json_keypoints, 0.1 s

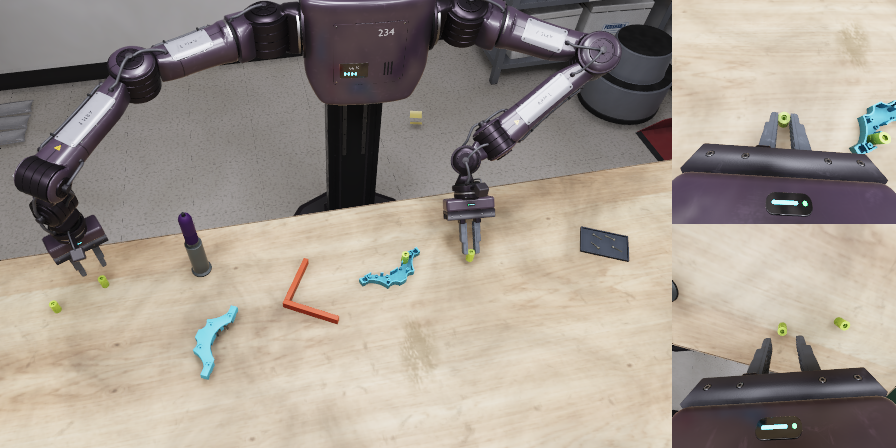R 441 -654 86, 1 0 -100, 50 -87 0, 34. L 457 210 48, 70 1 -71, -2 -100 -3, 16. Base. Camera 1183 -183 1108, -62 6 -79, 10 99 0
{"right": {"points": [440.3, -654.1, 205.8, 427.4, -630.3, 85.7, 454.5, -677.5, 85.8]}, "left": {"points": [372.6, 208.7, 133.6, 456.4, 191.8, 47.5, 457.1, 227.9, 48.7]}, "base": [0.0, 0.0, 0.000]}

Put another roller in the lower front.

{"right": {"points": [440.5, -654.4, 206.1, 427.6, -630.6, 86.1, 454.7, -677.8, 86.1]}, "left": {"points": [386.3, 201.1, 148.2, 467.1, 197.6, 59.0, 469.3, 217.6, 62.6]}, "base": [-0.1, 0.1, 0.000]}
